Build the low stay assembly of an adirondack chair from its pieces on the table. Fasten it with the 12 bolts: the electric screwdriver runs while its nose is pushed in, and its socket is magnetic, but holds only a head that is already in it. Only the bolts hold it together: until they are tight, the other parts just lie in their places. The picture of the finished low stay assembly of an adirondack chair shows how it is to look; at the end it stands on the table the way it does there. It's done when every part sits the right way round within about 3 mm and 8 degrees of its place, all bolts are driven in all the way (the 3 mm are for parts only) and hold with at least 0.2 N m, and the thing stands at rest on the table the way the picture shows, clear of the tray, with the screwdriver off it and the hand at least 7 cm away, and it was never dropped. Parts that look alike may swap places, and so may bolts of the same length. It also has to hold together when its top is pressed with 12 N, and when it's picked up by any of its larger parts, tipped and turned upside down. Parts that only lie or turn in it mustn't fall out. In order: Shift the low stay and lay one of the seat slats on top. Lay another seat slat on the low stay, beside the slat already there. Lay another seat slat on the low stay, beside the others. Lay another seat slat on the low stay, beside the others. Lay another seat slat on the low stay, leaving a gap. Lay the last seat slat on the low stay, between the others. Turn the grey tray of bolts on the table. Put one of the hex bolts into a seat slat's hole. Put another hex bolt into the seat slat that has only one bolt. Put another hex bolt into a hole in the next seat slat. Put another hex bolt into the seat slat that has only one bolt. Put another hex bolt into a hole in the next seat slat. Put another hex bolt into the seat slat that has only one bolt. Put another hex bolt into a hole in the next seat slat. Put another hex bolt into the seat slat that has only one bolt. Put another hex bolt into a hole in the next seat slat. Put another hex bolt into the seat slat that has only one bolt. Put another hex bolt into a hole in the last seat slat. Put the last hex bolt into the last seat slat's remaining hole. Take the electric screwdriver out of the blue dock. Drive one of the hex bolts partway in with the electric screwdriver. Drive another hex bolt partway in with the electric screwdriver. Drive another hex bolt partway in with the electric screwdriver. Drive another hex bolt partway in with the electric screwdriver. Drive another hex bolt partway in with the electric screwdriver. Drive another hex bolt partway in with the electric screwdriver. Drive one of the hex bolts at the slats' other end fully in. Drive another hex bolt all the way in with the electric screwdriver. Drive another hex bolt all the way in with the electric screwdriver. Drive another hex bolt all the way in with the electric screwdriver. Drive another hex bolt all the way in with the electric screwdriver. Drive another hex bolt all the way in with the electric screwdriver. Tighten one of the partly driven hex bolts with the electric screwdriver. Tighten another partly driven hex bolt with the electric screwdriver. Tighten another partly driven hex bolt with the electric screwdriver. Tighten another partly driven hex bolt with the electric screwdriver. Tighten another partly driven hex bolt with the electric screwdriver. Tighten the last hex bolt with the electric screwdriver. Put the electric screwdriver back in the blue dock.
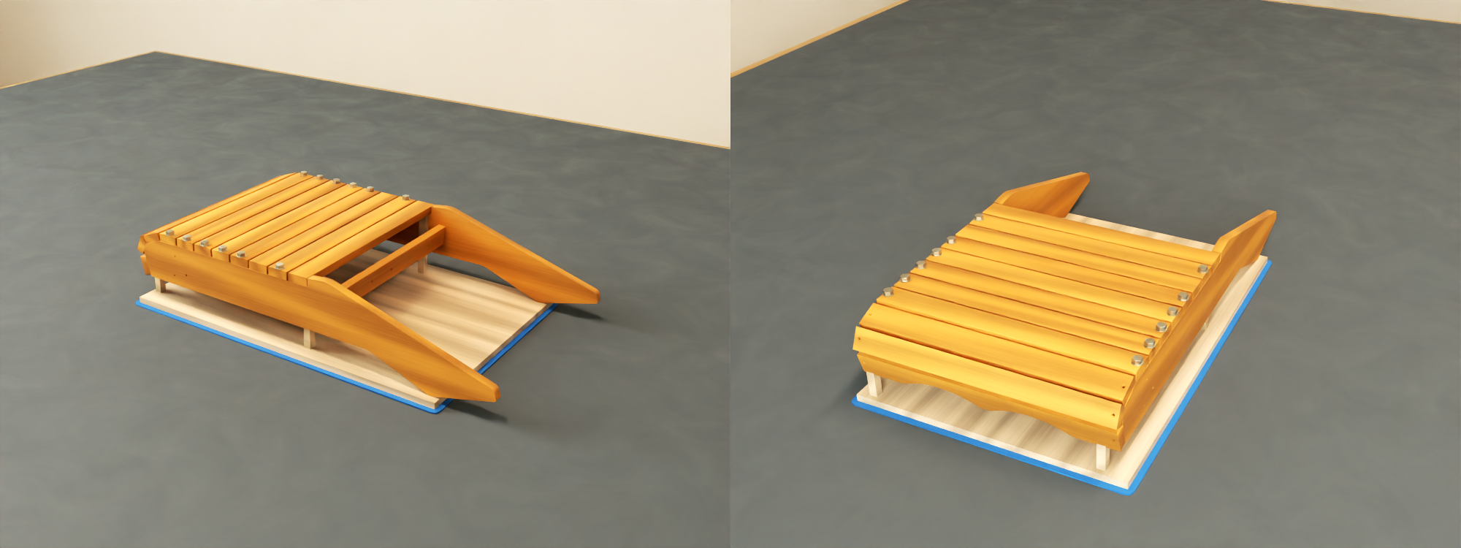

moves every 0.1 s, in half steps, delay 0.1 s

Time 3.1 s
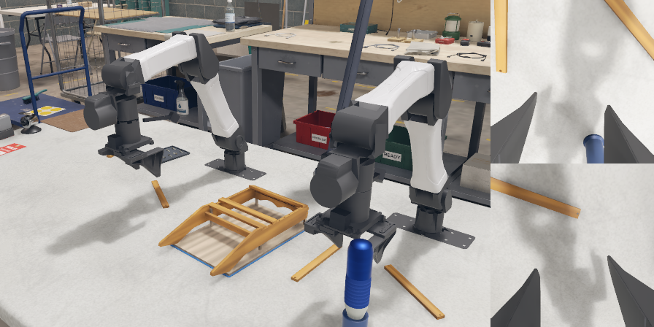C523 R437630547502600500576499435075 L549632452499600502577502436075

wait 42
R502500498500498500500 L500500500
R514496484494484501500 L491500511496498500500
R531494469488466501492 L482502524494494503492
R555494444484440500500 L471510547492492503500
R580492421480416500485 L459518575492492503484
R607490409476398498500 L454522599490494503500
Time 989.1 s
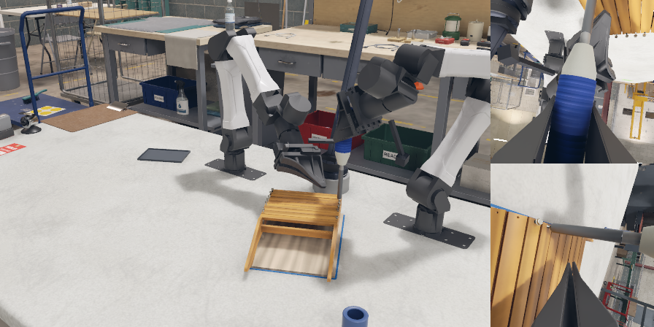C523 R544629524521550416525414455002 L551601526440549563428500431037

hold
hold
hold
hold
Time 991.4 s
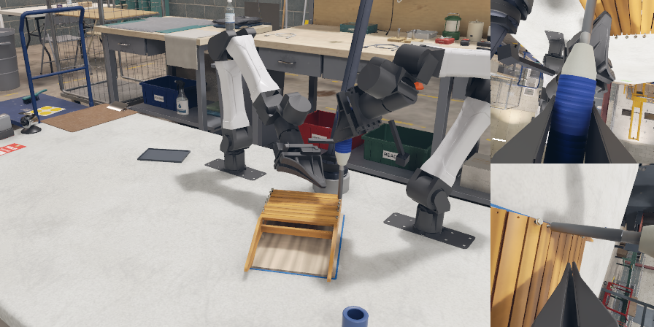C523 R544629524521550416525414455002 L551602526440549563428501430037

hold
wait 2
L495484507505502506500
L495484507503504508500
hold
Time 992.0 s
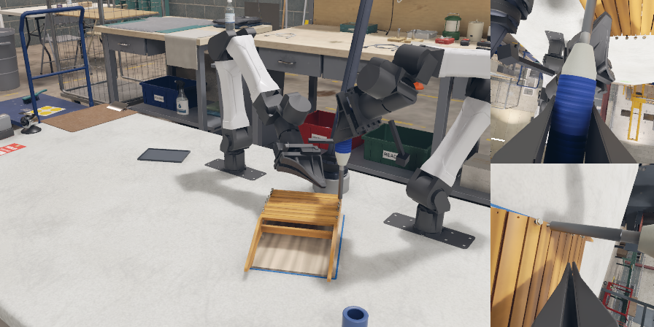C523 R544629524521550416525414455002 L551602526440549563428502430037

hold
hold
hold
hold
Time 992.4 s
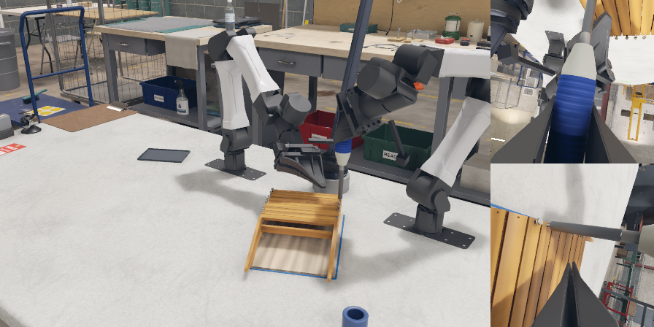C523 R544629524521550416525414455002 L551602526440549563428502430037

hold
hold
hold
hold
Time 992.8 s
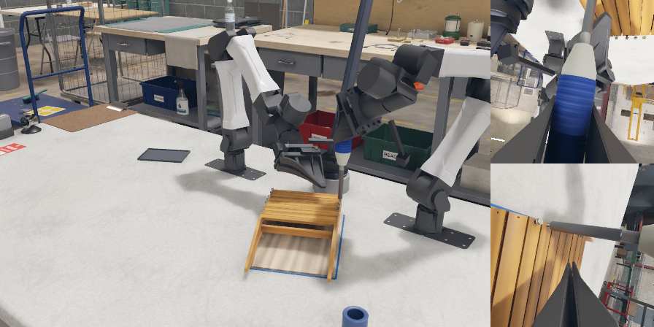C523 R544629524521550416525414455002 L551602526440549563428502430037

hold
hold
hold
hold
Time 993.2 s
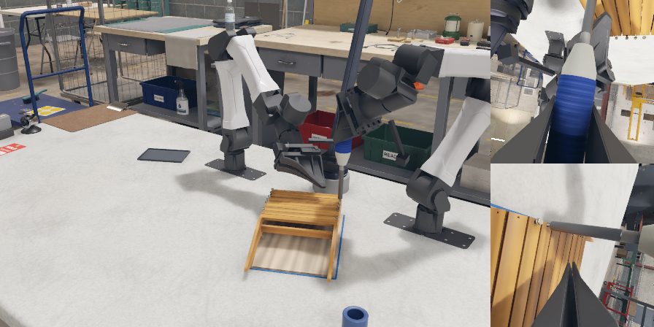C523 R544629524521550416525414455002 L551602526440549563428502430037

hold
hold
hold
hold
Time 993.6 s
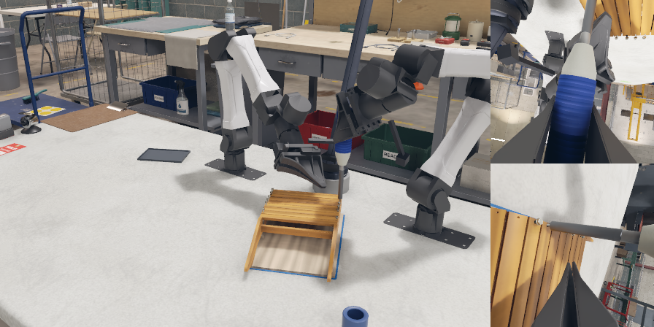C523 R544629524521550416525414455002 L551602526440549563428502430037

hold
hold
hold
hold
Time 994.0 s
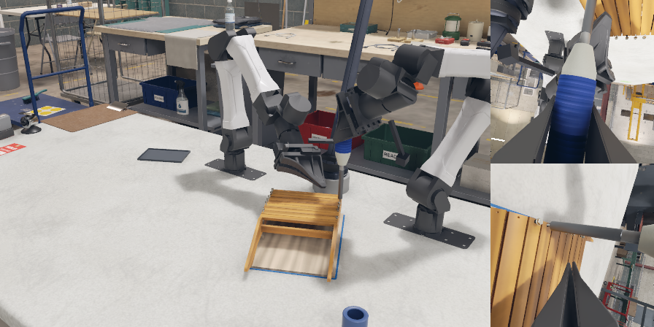C523 R544629524521550416525414455002 L551602526440549563428502430037

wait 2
L494488505501502506500
L500498502500500502500
L504508498498498496500
L505516493499498490500
L505522491499498488500
L505526491498496484500
L507530491
L509530493498496482500
